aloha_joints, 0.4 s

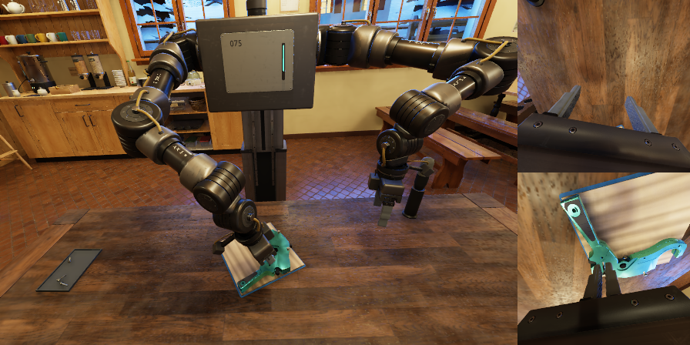R joints 70 4 -103 67 -58 8 33, 477 20 62, -23 33 -92, -87 -49 4, 8. L joints 79 53 -105 121 -73 -17 51, 390 335 142, 0 -1 -100, 97 -25 0, 80. Torso joints 829. Base. Camera 913 33 572, -87 -5 -49, -3 100 -5
[1.380, 0.932, -1.830, 2.119, -1.271, -0.304, 0.899, 0.73, 1.215, 0.068, -1.793, 1.161, -1.012, 0.134, 0.573, 0.07, 0.829, 0.000, 0.000, 0.000]

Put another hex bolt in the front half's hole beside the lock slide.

[1.380, 0.932, -1.830, 2.121, -1.271, -0.307, 0.900, 0.73, 1.205, 0.065, -1.797, 1.140, -1.003, 0.140, 0.559, 0.00, 0.829, 0.000, 0.000, 0.000]
